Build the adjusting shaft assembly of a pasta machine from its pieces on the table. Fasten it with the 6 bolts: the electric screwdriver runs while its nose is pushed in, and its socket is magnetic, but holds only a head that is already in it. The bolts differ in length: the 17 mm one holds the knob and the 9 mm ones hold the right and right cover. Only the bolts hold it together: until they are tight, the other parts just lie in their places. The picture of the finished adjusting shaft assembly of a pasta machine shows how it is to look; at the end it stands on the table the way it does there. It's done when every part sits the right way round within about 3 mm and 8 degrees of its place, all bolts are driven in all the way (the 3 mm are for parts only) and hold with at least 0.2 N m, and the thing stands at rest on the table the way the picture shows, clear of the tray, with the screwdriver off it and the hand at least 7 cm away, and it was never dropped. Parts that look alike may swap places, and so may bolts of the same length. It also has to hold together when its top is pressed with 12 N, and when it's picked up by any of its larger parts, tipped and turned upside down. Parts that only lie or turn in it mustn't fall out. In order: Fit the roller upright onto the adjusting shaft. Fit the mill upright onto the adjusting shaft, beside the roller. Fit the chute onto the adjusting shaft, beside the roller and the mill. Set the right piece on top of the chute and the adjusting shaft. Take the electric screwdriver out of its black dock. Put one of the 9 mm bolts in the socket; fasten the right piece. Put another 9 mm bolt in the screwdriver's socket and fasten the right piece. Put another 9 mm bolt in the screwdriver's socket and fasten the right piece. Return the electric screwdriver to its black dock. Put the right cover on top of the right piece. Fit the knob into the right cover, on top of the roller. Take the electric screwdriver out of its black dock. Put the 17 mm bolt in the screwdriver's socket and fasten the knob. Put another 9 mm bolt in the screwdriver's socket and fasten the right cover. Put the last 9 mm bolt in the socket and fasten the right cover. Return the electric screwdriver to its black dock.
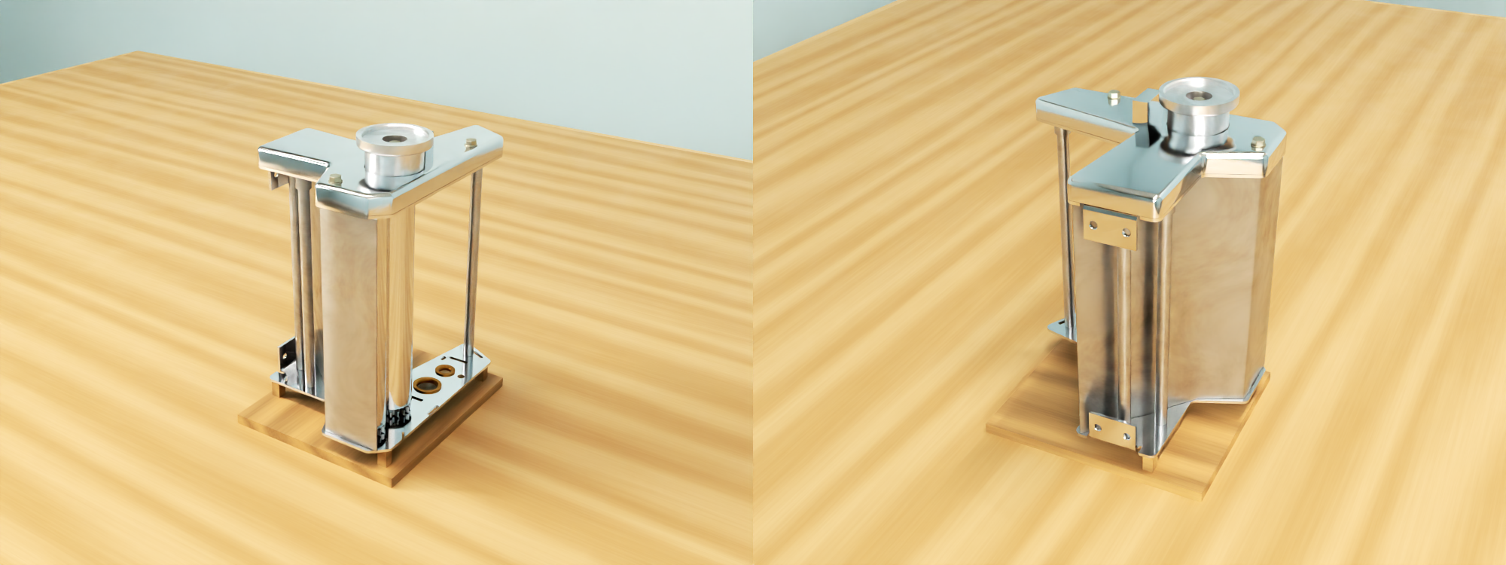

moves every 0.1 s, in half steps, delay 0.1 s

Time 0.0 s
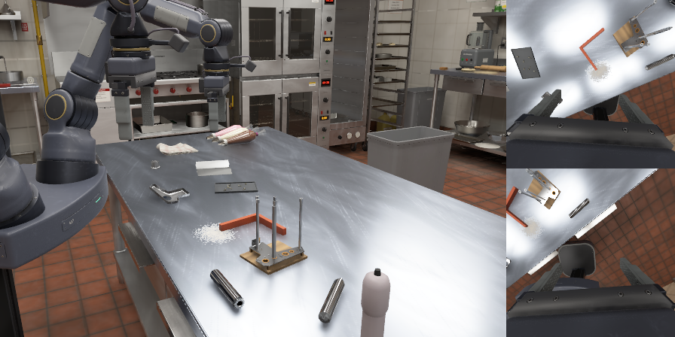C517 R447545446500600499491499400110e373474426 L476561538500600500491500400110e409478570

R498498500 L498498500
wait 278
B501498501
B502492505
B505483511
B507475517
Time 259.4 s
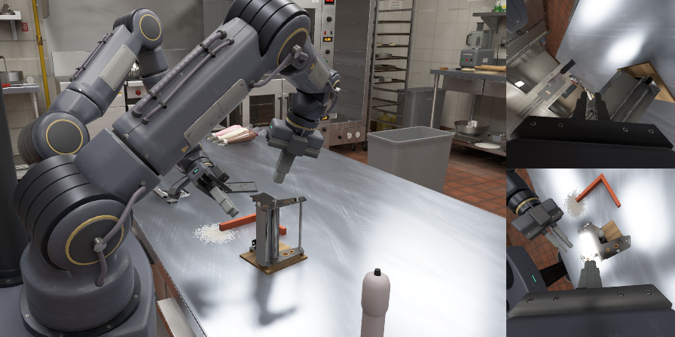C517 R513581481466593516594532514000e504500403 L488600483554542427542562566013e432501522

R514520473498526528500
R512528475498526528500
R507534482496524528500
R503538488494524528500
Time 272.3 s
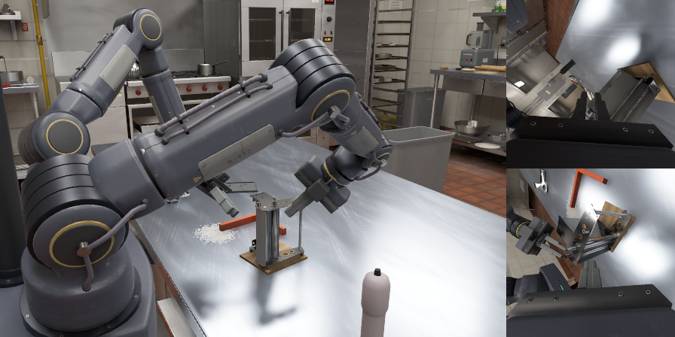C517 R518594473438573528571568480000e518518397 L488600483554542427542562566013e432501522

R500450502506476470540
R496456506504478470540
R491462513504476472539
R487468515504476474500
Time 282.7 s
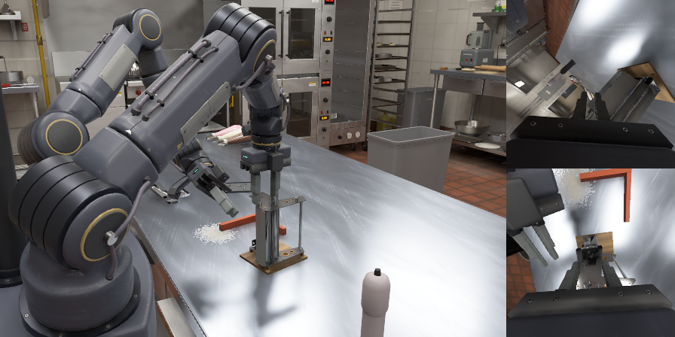C517 R506597493499600500582501557042e494505423 L488600483554542427542562566013e432501522

R498508496500496500500
R498506496500494498500
R498506494
hold
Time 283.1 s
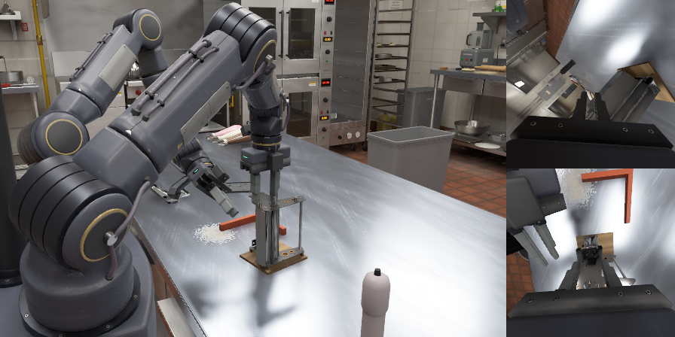C517 R506597493499600500580501559042e494505423 L488600483554542427542562566013e432501522

hold
R500506496498502500500
hold
R500506496500504500500
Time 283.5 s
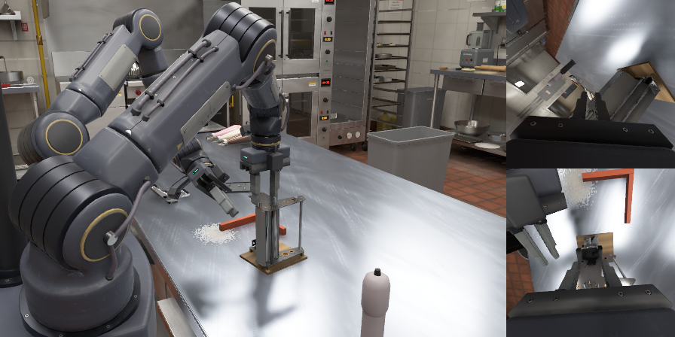C517 R506597493499600500580501559042e494505423 L488600483554542427542562566013e432501522

R500506496500504500500
R500506498500504500500
R500506498500504500500
R500506496500504500500
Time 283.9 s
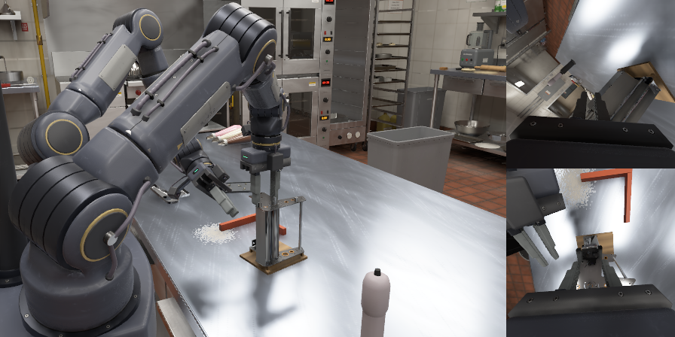C517 R506597493499600500582501558042e494505423 L488600483554542427542562566013e432501522

R500506496500504498500
R502506496498506498500
R500506494498506500500
hold
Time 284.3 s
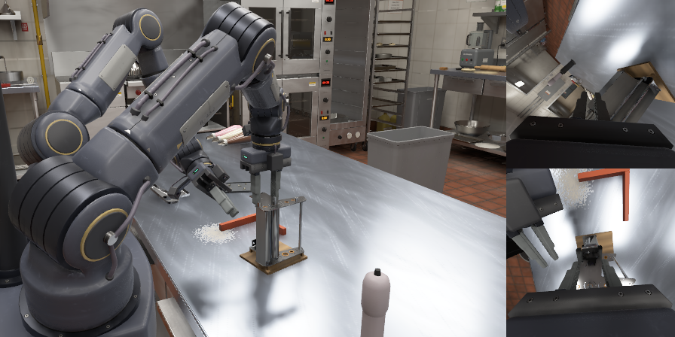C517 R506597493499600500584501555042e494505423 L488600483554542427542562566013e432501522

R500506496500498500500
R498506496500494498500
R498506496500492498500
R496506496498494500500
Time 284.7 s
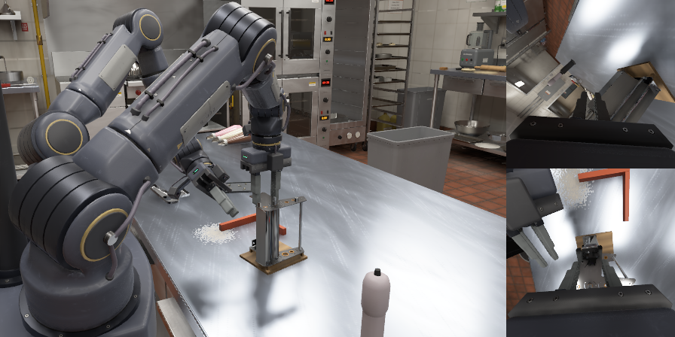C517 R506597493499600500583501556042e494505422 L488600483554542427542562566013e432501522

R498508496498494500500
hold
hold
hold
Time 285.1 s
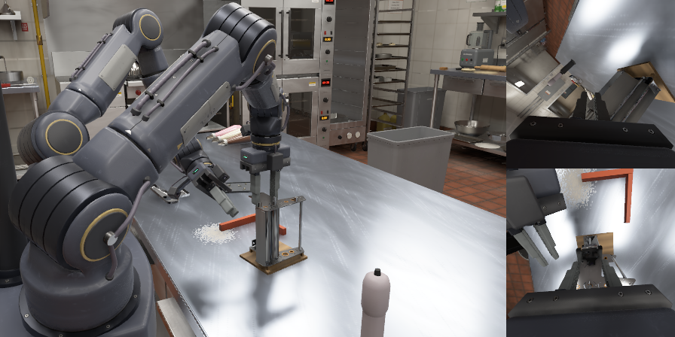C517 R506597493499600500581501559042e494505423 L488600483554542427542562566013e432501522

hold
hold
Re491498509
hold
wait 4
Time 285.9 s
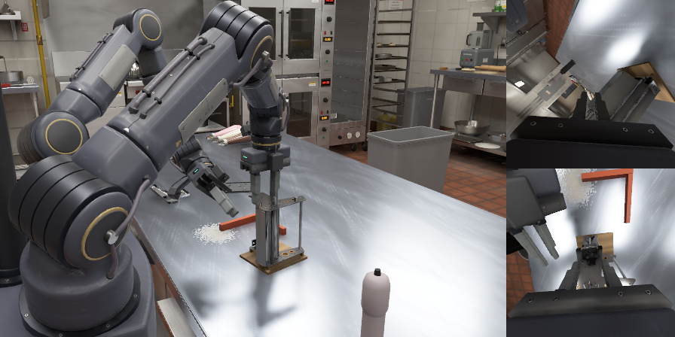C517 R506597493499600500581501559042e493504423 L488600483554542427542562566013e432501522

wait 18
R500506494500502500500
hold
hold
hold
R498506496498498500500
R496506496498496500500
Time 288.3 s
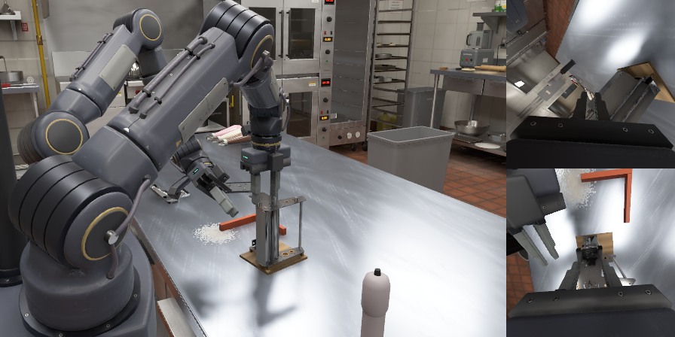C517 R506597493499600500581501559042e493504423 L488600483554542427542562566013e432501522

R496506496498494500500
R498506494
R498506494500494500500
R498506494500496500500
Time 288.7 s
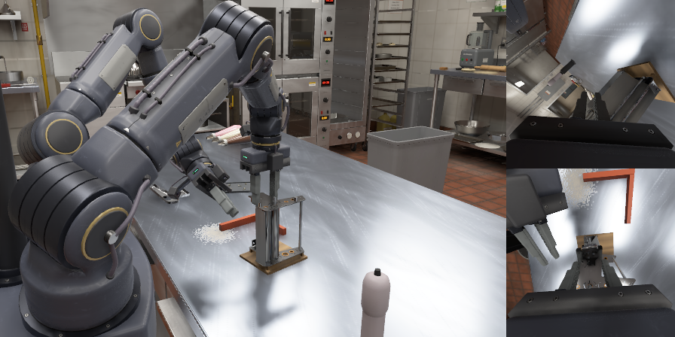C517 R506597493499600500580501560042e493504423 L488600483554542427542562566013e432501522

R500506494498500500500
R500506494498504498500
R500508496
R500506496500504500500
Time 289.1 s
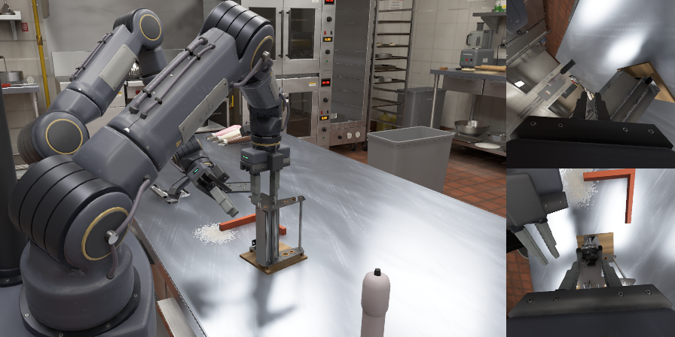C517 R506597493499600500580501560042e493504423 L488600483554542427542562566013e432501522

R500506496500504500500
R500506496500506500500
hold
R500506496500504498500
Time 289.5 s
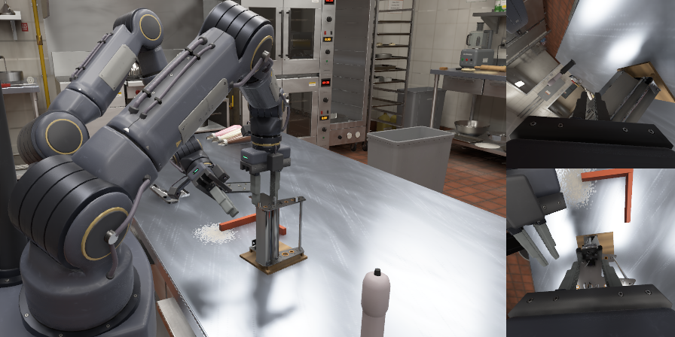C517 R506597493499600500582501558042e493504423 L488600483554542427542562566013e432501522

R500506496500504498500
R502506496500506500500
R502506494498506500500
hold
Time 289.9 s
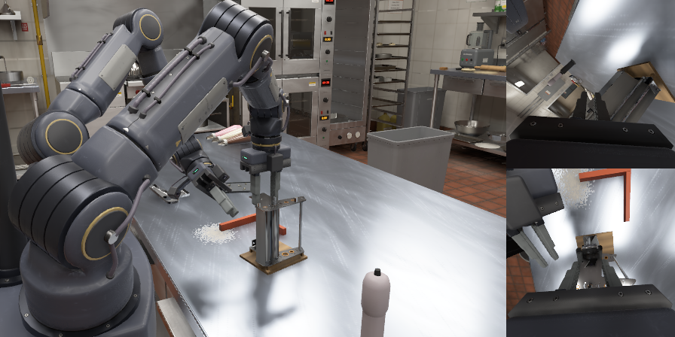C517 R506597493499600500583501556042e493504423 L488600483554542427542562566013e432501522

R498506496500498498500
R498506496500494500500
R496506496500492500500
R496506496498492500500
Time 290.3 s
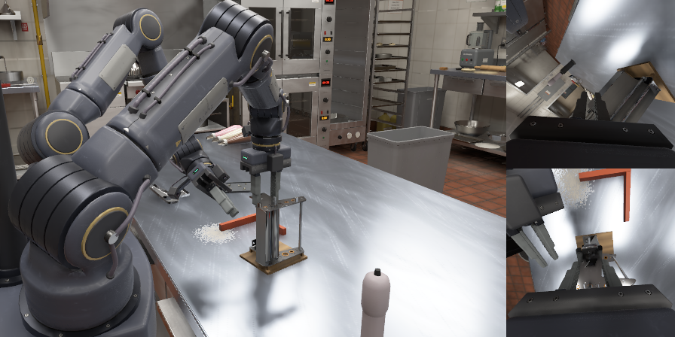C517 R506597493499600500582501557042e493504423 L488600483554542427542562566013e432501522

R496506496498494500500
R496506496498496500500
hold
hold
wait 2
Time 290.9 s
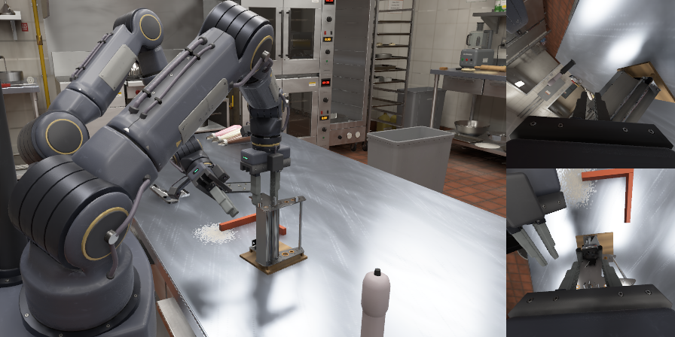C517 R506597493499600500580501560042e493504423 L488600483554542427542562566013e432501522

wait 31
R496510496500496500500
R494512494
R494512496498494500500
hold
R494512494498498502500
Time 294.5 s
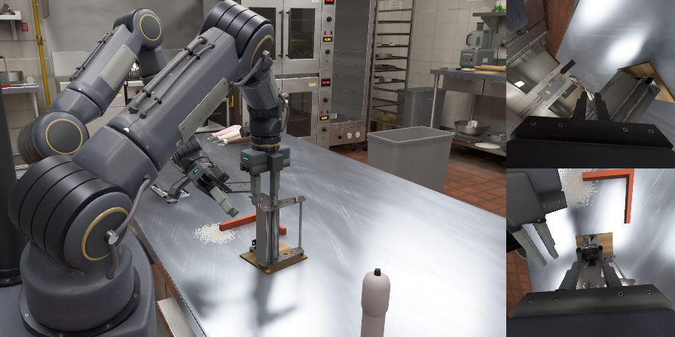C517 R506598493500600500579500561042e493504423 L488600483554542427542562566013e432501522

R496514494498502502500
R496514494498506500500
R496512494498508500500
R498512494498508500500
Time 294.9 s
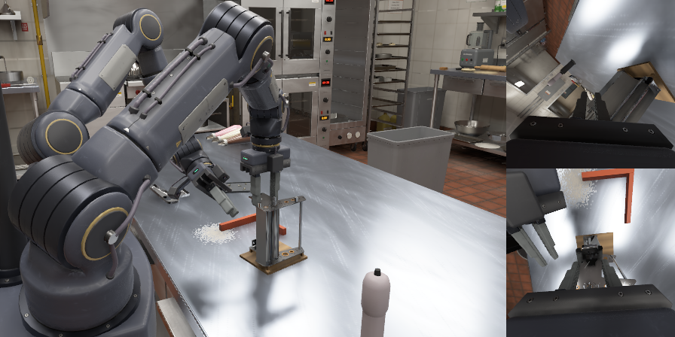C517 R506598493499600500581500559042e493504423 L488600483554542427542562566013e432501522

R498512494498508500500
R500512494498508500500
hold
R500512496498500500500
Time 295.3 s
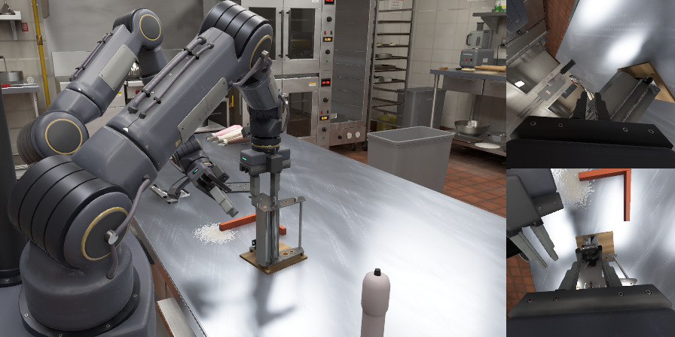C517 R506598493499600500583501556042e493504423 L488600483554542427542562566013e432501522

R498512496498494500500
R496514496500490500500
R496512496500490500500
R494512496498490500500
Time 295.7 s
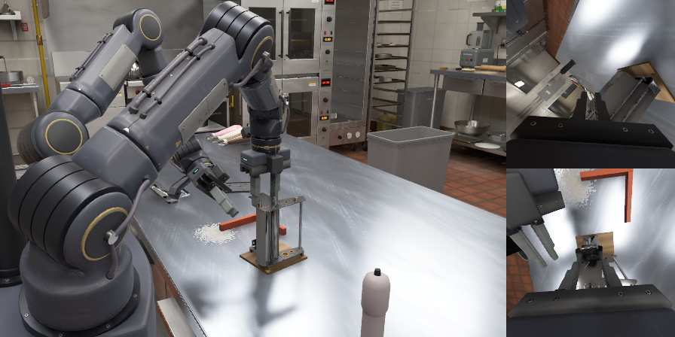C517 R506598493499600501581500559042e493505423 L488600483554542427542562566013e432501522

hold
R496512496498500500500
R496512494498504500500
R498512494498508500500
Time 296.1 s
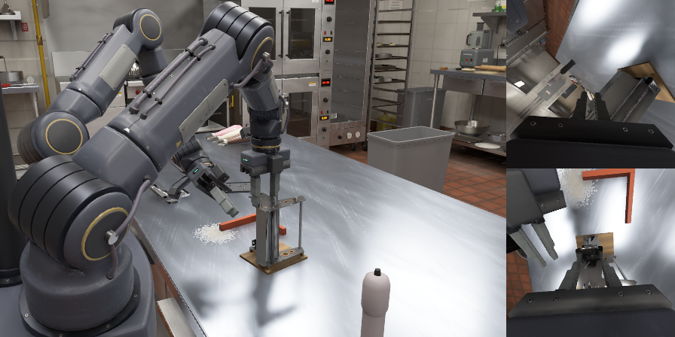C517 R506598493499600500580501560042e493505423 L488600483554542427542562566013e432501522

R500514494498510500500
R500512496500508500500
R500512496
R500512496
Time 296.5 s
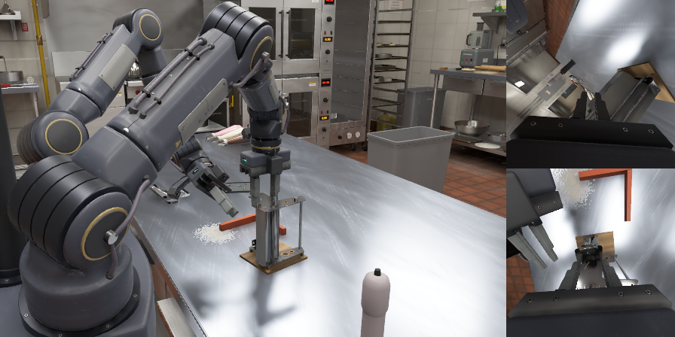C517 R506599493499600500583501556042e493505424 L488600483554542427542562566013e432501522

R500512496498500500500
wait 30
R500508496
R500504496
R500504494
